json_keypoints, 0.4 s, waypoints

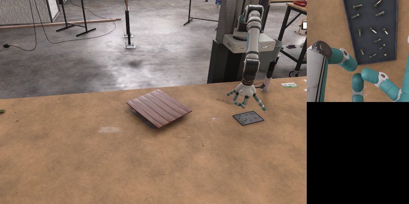R 695 -275 72, 0 2 -100, 59 -81 -2, 12, tips 0 -15 130, 110 -36 132, 8 10 130, -8 11 130, -110 -36 132. Base. Camera 1735 -949 864, -82 13 -56, 15 99 0
{"arm": {"points": [695.1, -278.2, 191.9, 685.1, -262.4, 72.3, 703.9, -288.1, 71.6], "thumb": [0.0, -15.2, 130.0], "index": [110.1, -35.9, 131.7], "middle": [8.1, 10.4, 129.9], "ring": [-8.0, 10.9, 129.9], "little": [-110.1, -35.9, 131.7]}, "base": [0.0, 0.0, 0.000]}

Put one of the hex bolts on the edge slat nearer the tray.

{"arm": {"points": [695.9, -284.5, 151.9, 686.8, -265.5, 32.4, 704.3, -297.5, 31.6], "thumb": [0.0, -16.5, 132.7], "index": [113.0, -36.9, 129.1], "middle": [9.6, 13.5, 132.4], "ring": [-9.5, 13.5, 132.3], "little": [-113.0, -36.9, 129.1]}, "base": [0.0, 0.3, 0.000]}
